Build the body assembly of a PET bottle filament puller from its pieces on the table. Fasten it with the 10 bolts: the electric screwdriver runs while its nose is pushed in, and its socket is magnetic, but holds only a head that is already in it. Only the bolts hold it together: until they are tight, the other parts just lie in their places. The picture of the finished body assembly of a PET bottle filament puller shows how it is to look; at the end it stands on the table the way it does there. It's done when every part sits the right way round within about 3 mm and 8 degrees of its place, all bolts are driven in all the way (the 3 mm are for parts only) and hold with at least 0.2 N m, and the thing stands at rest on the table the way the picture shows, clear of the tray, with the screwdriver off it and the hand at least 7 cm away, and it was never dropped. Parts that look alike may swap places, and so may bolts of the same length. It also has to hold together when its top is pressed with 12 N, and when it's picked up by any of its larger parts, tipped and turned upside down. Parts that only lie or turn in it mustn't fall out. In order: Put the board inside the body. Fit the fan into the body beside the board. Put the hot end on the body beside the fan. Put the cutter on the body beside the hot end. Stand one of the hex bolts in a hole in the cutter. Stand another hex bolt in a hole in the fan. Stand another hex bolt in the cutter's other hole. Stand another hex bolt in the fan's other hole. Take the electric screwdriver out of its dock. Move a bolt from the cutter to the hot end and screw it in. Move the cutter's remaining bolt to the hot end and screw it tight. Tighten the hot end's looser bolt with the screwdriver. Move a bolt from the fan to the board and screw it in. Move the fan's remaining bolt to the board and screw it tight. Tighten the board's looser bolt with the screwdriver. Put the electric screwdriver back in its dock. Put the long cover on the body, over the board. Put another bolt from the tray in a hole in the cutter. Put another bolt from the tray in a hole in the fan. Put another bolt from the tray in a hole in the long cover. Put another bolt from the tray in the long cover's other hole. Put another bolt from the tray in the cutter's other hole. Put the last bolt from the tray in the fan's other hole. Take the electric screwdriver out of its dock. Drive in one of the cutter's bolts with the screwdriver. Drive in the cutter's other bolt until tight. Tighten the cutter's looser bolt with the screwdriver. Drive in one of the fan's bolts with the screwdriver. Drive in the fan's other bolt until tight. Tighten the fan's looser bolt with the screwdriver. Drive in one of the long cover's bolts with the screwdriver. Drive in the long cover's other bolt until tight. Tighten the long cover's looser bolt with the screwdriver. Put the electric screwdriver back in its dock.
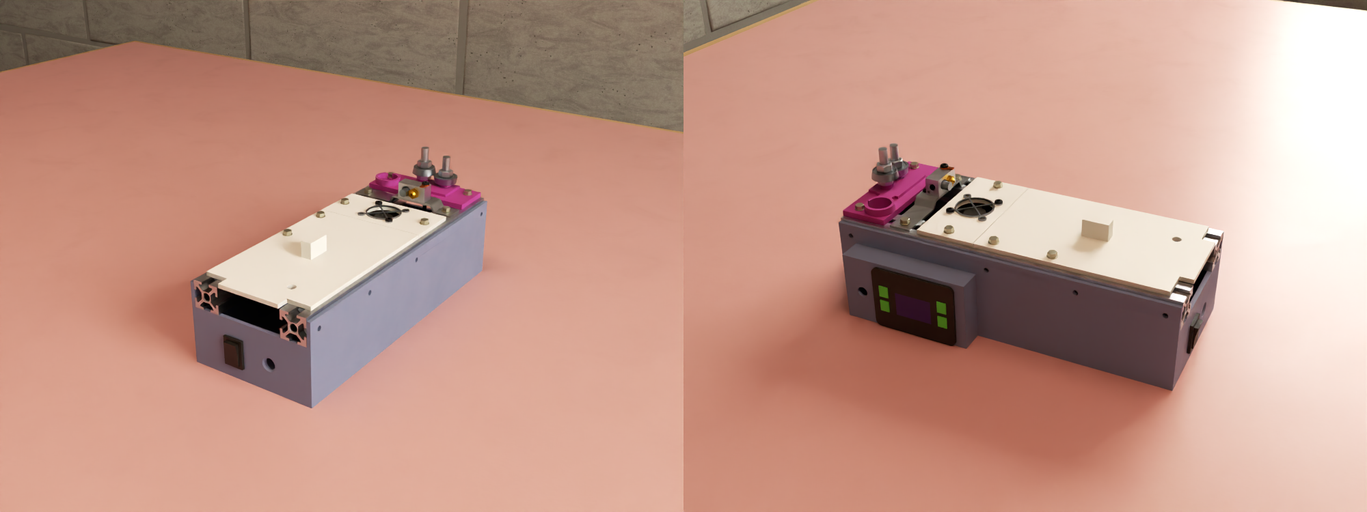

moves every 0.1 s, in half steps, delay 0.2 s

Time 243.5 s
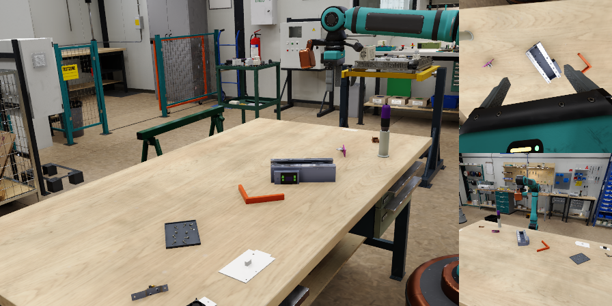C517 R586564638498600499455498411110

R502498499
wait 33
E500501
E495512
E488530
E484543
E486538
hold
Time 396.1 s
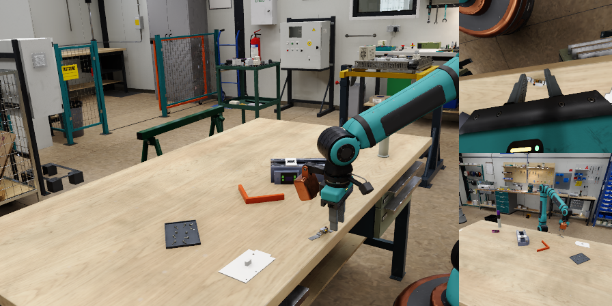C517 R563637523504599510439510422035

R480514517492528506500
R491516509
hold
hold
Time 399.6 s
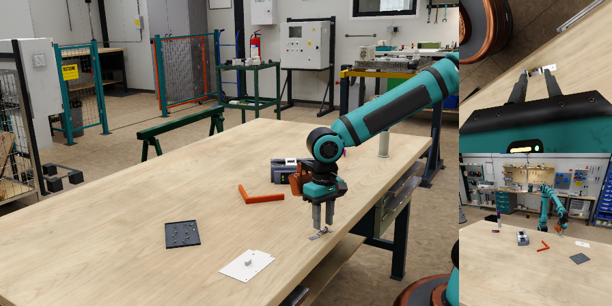C517 R556642529500600499416499445035

hold
hold
R503498499500500500494
hold
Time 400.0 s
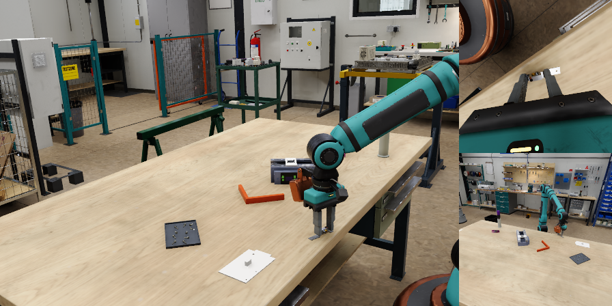C517 R557646529500600500416500445035

R502498501500500500494
hold
R502498501500500500494
hold
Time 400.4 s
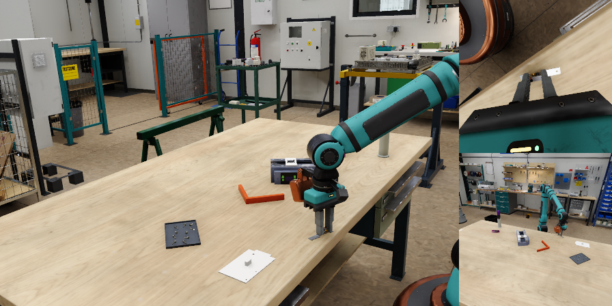C517 R557646529500600500416500445023

R503498499499500502494
hold
hold
R502490501
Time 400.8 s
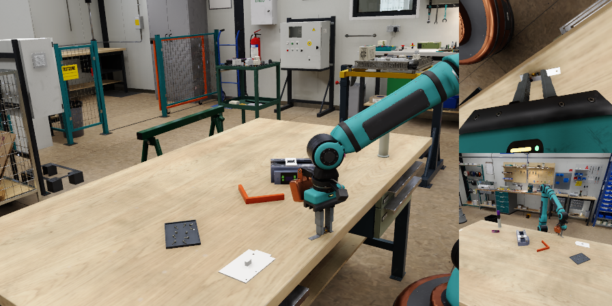C517 R557646529500600500416500445022

R502478501
R502470501
R503468499
R500474500
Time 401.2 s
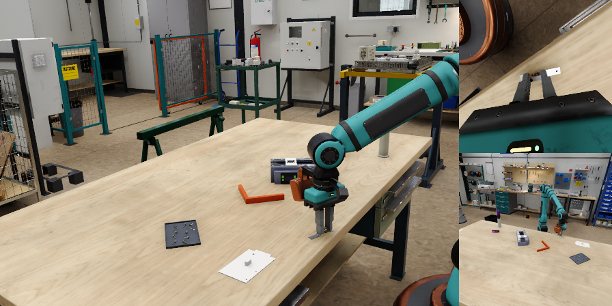C517 R557645529500600499416500445022

hold
hold
hold
hold
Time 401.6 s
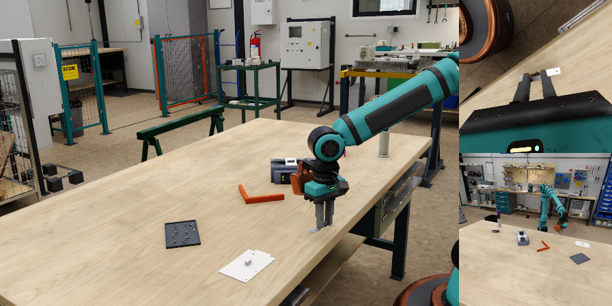C517 R557640529500600499416499445022

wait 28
R503486499
R502466501
R498450518500496500500
R493446548501488498500
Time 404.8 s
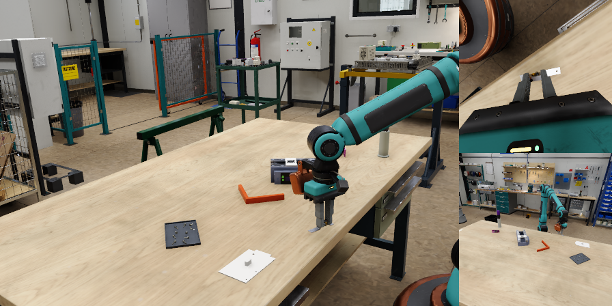C517 R557639529500600499416499445022

R488454581501482498500
R487462607501476498500
R487468622500472500500
R490474629500470500500
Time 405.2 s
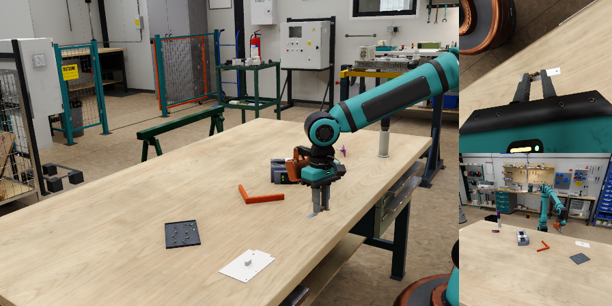C517 R555631538500600499421500439022

R487476631503470500500
R485478632503472500500
R485478631503472500500
R486482630501470499500
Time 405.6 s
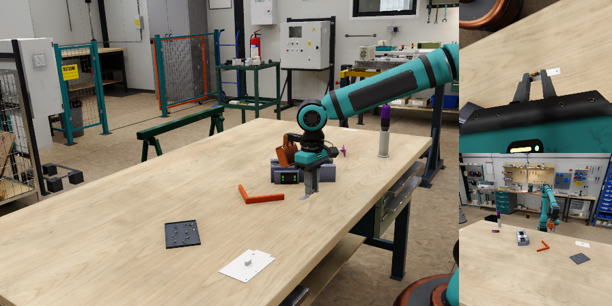C517 R553627560500600499432499426022

R488486631502470499500
R488488631502470499500
R485488633502470499500
R483488633502470499500
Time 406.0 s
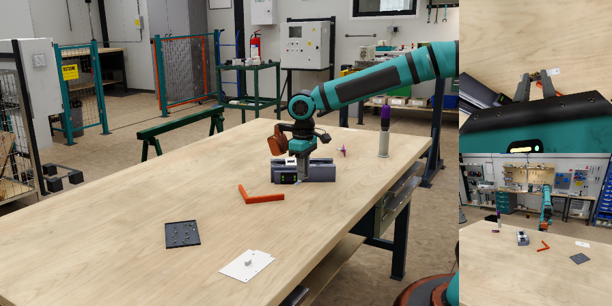C517 R550624583500600499446500416022

R481488631502470499500
R482484631500470500500
R483484630499470498500
R484482631499472498500
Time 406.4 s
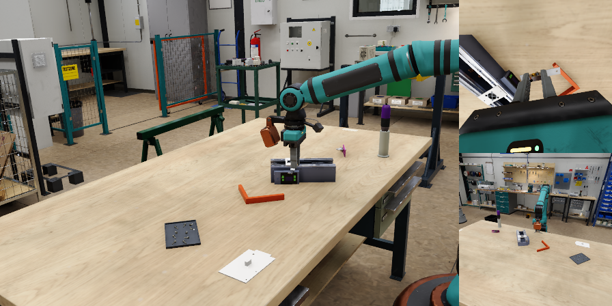C517 R547622605500600500462500407022

R482486630501472497500
R484490627502472499500
R487502614500474500500
R488518596500478500500
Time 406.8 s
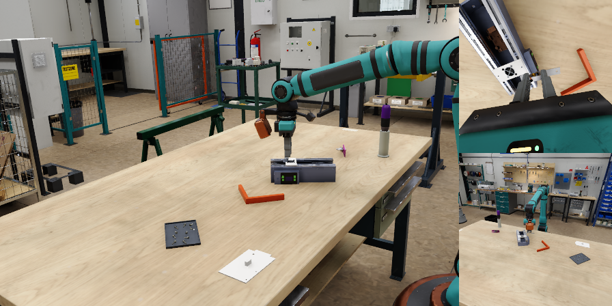C517 R544620628501600499479500402022

R492530566500484500500
R496540535
R499532512
R502518502
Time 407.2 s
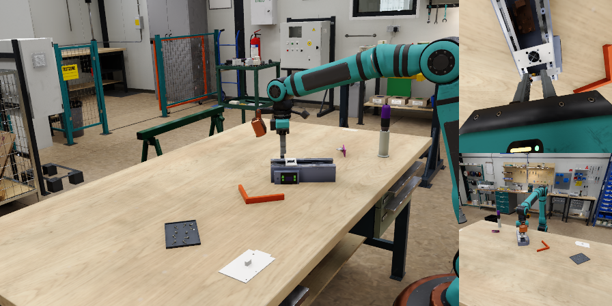C517 R541623644501600499491499400022

hold
R502500498
hold
hold
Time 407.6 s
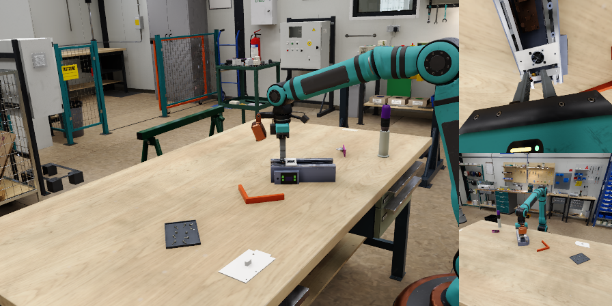C517 R542627645501600500492500400022

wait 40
R502506496
R501512494502500500500
R501516494
R500512496
hold
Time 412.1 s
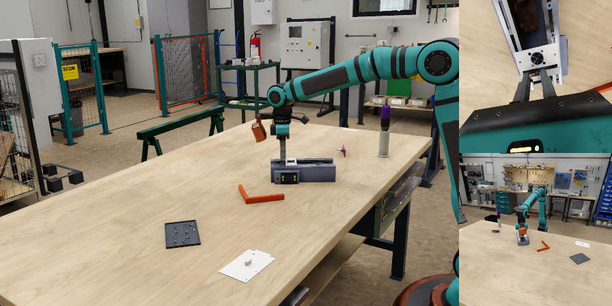C517 R542628645501600500492500400022

hold
hold
hold
hold
hold
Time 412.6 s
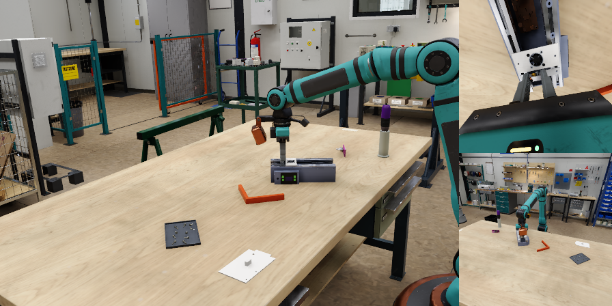C517 R542630645501600500492500400022

hold
hold
hold
R502498498500500500514
R502498498500500500513
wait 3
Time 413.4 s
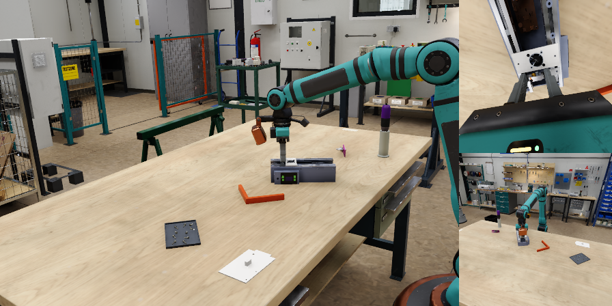C517 R542630645501600500492500400035

R502486500
R502472500
R502460500
R502460498
R502470496
hold
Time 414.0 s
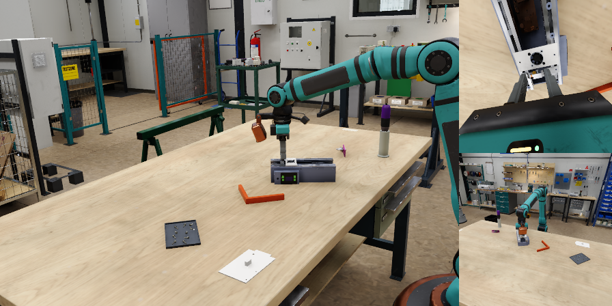C517 R542627645501600500492500400035

R500492498
hold
hold
hold
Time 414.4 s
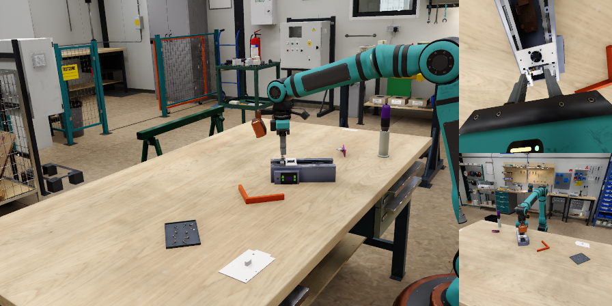C517 R542623645501600500492500400035

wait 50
R506490501502506498505
R515478511502516496500
R530472523503534492500
R547478537507556487500
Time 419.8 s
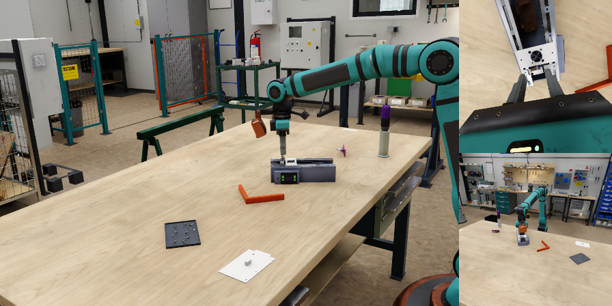C517 R542623645502600500491500400040

R561488547509572482507
R568496553511582480500
R571502556515584479505
R573506556517584477500
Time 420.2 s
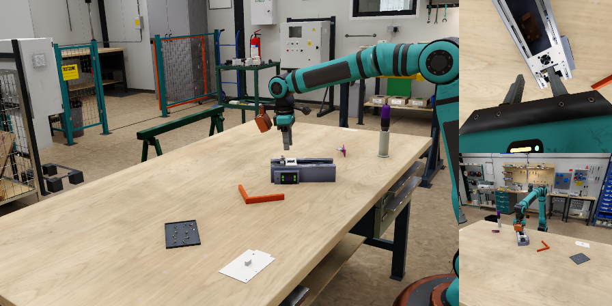C517 R548620650509600501464504407047

R572508556521584478506
R572508556522584477500
R570506556524584478505
R571506557527582477500
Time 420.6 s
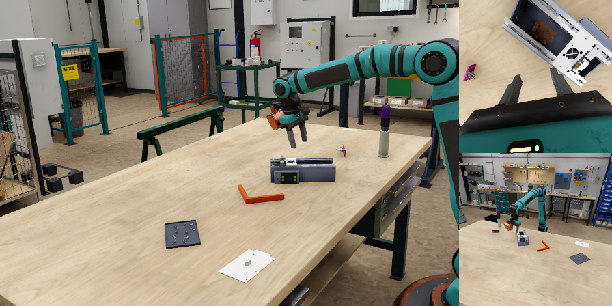C517 R560621661522598501425518437058

R570508559531580477505
R570506558532580477500
R569506557534580477505
R572506554537578477500
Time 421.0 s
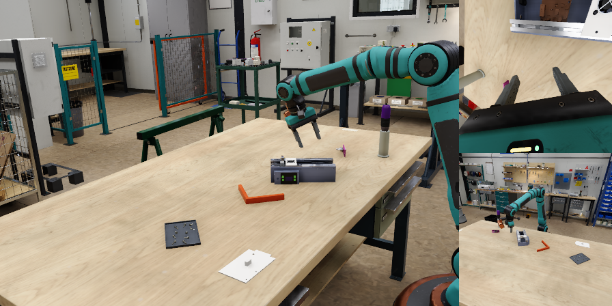C517 R573623671536593500408535484068

R573508554537576476505
R573506555541576475500
R572508556543574473505
R568508556545574474500
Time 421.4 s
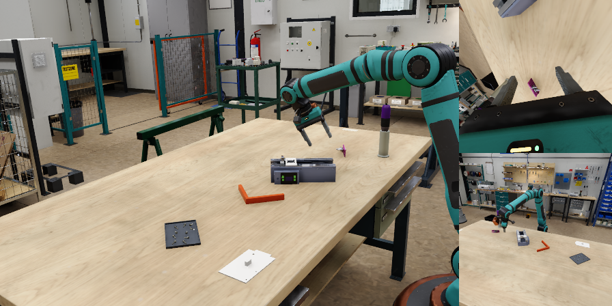C517 R585624681548588499418545535078

R567508556546572474505
R567506557548570472500
R566508556549568472505
R567510555551566470500
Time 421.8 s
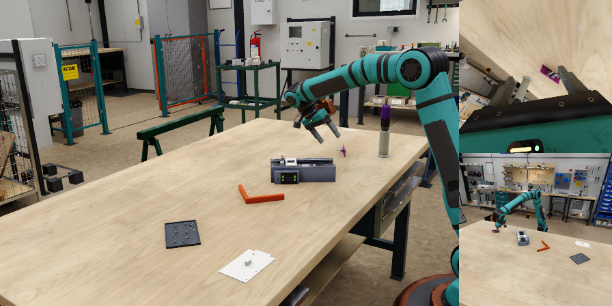C517 R597626691559580495451541577088

R564518551551564472505
R563526548550558472500
R550536537542544477500
R533542521526526485500
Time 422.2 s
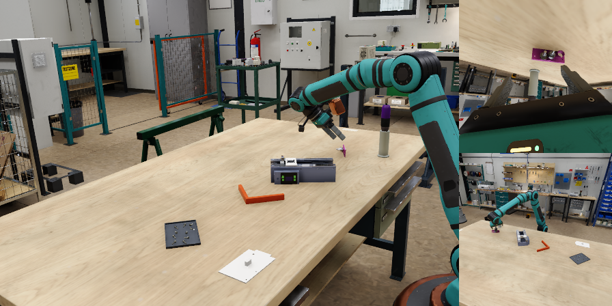C517 R609629701569571490493520598098

R515536506511512493500
R504520501
hold
R500500498
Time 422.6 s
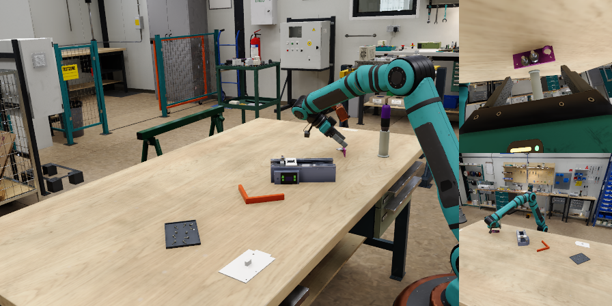C517 R615636707574566488515501599098

hold
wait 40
R498500498
R490508500502500500500
R486518500504498499500
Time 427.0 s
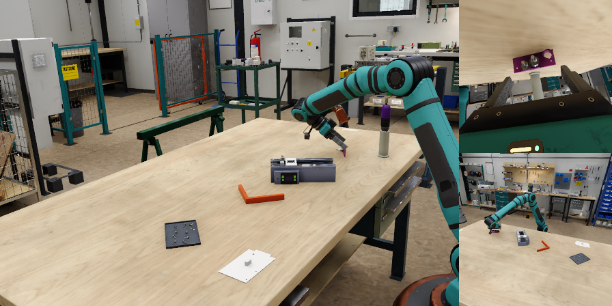C517 R615637707575565488516501599098

R490530500
R498534498
R502532498
R502522498
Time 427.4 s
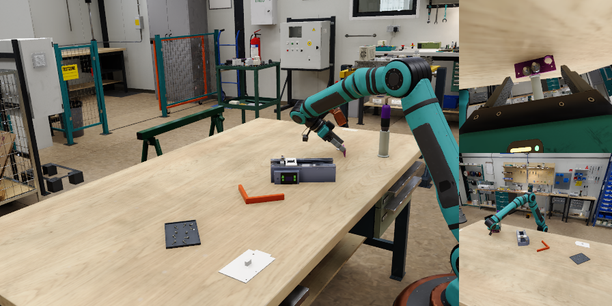C517 R613640707575565489515499599098

hold
hold
hold
R500496498500500500494
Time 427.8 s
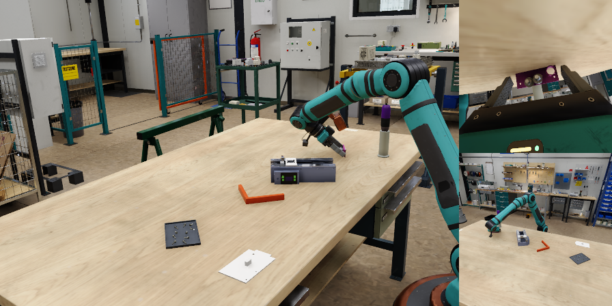C517 R613645707575565489515499599098

hold
hold
R502498498500500502494
hold
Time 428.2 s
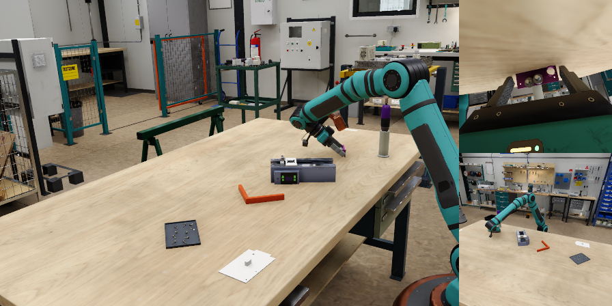C517 R613645707575565489515499599092

R502498498500500500494
hold
R500496498500500500494
hold
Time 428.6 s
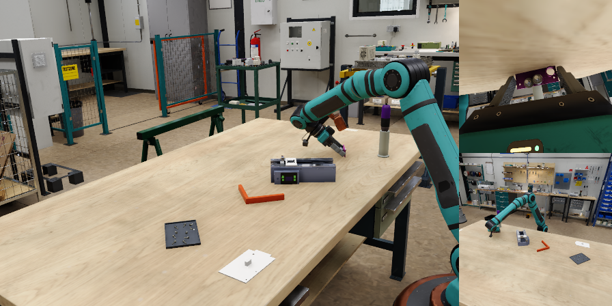C517 R613645707575566489515499599084

hold
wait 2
R502492498
R502480500
R502470500
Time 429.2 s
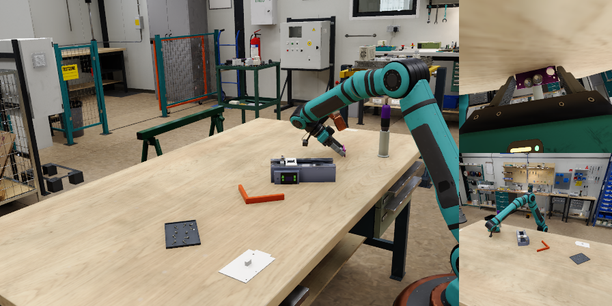C517 R613645707574566489515500599084

R500466500
R500472498
R500482498
hold
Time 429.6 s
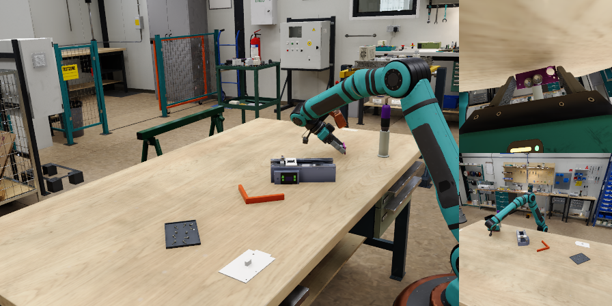C517 R613641707574566489515500599084

hold
hold
R502496498
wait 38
R500486498
R499466496
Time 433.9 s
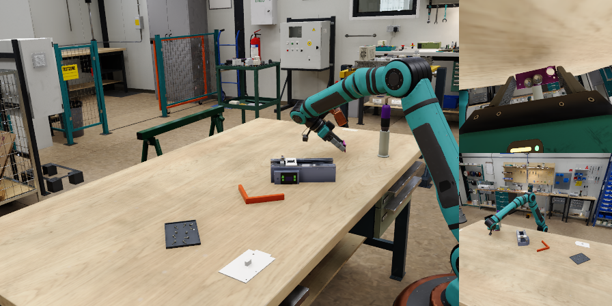C517 R613640707574566489515500599084

R488448488490490502500
R467444471472476504500
R443450455455460508500
R430460442443448511500
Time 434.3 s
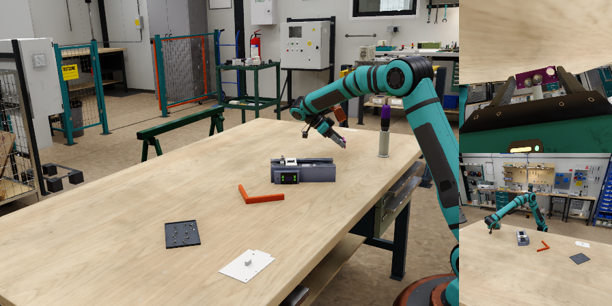C517 R612634706574566489512503599084

R424466436436440514500
R424472431433438512500
R420474432433436513500
R419478433432436512500
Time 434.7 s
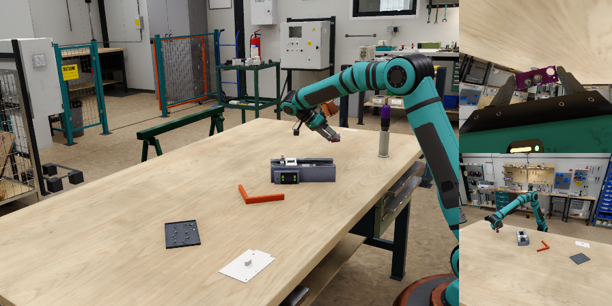C517 R600628697573568491479535591084

R420478433434436513500
R421480434433436511500
R420480434434436511500
R422480435434434510500
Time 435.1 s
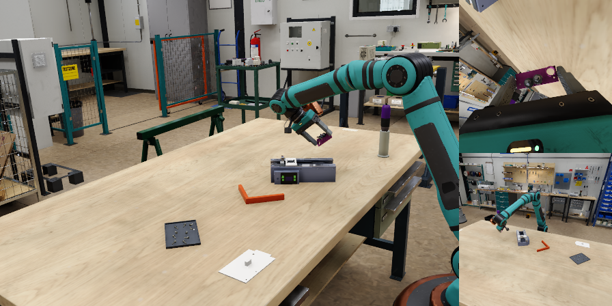C517 R586624685572569492446563556084

R421478433434434511500
R421480433434434511500
R420480432435436511500
R422482431435434510500
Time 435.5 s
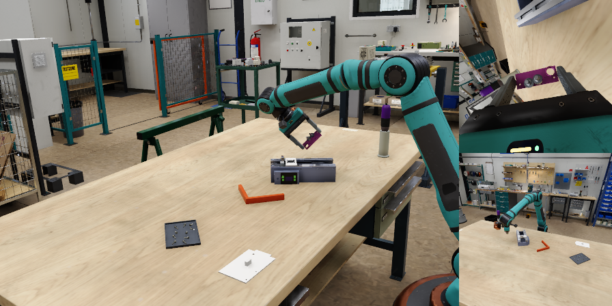C517 R572621674570571493429571502084

R423482432435434510500
R421480433434434509500
R420482436434434508500
R418486438435432508500
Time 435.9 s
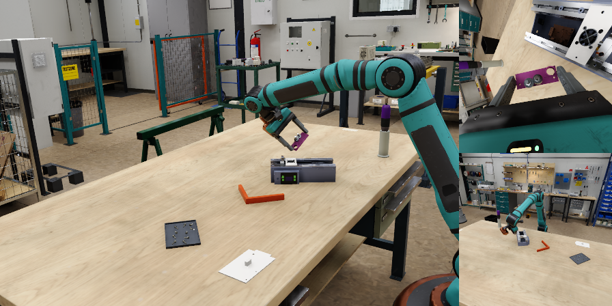C517 R558618662569573494436556448084

R421494438437432508500
R424504434436432507500
R431520437443438505500
R445540449453450505500
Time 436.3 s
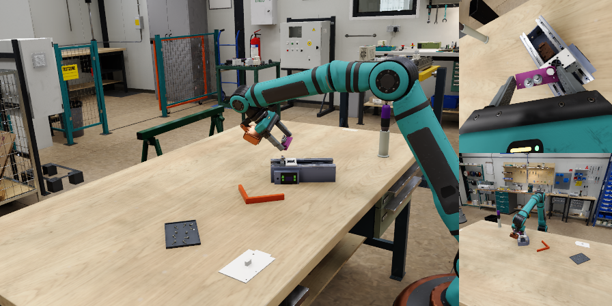C517 R544616651567574494464526410084

R463556465468468503500
R481562481482484503500
R495552492
R502530498
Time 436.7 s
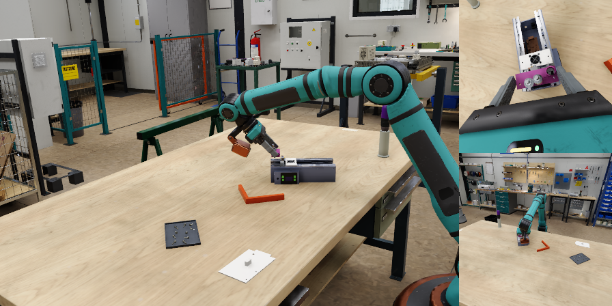C517 R535624643567574494492500400084

hold
hold
hold
hold
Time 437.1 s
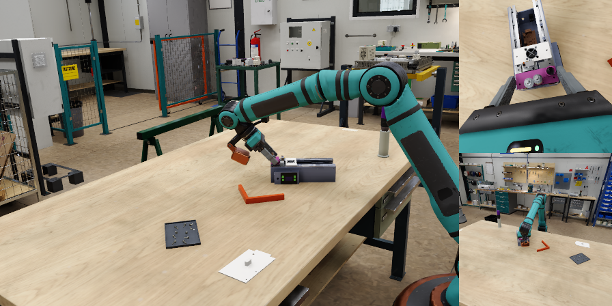C517 R535629643567574494493498400084

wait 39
R500498498
R500502500502502502500
R498506500504502504500
R500508502
R500506500
hold
